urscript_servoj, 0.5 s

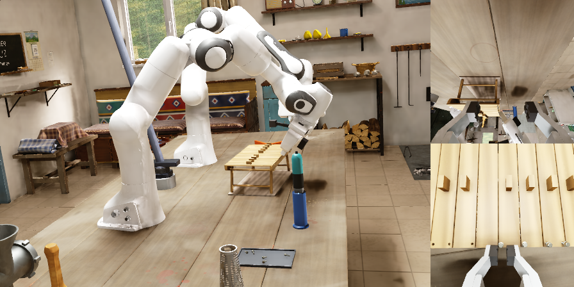R joints 13 38 25 99 9 72 -141, 492 23 126, -57 8 -82, 13 99 1, 11. L joints -9 6 6 138 35 45 -126, 531 337 164, -5 -42 -91, 99 -11 0, 60. Camera 720 -1784 579, -26 94 -22, 97 24 -9
servoj([0.2289, 0.6651, 0.4335, 1.7300, 0.1638, 1.2485, -2.4599]) # right
rq_move(220) # right
servoj([-0.1557, 0.1091, 0.0989, 2.4150, 0.6057, 0.7908, -2.2043]) # left
rq_move(63) # left

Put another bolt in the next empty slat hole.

servoj([0.2126, 0.6266, 0.4440, 1.6881, 0.1682, 1.3298, -2.4497]) # right
rq_move(184) # right
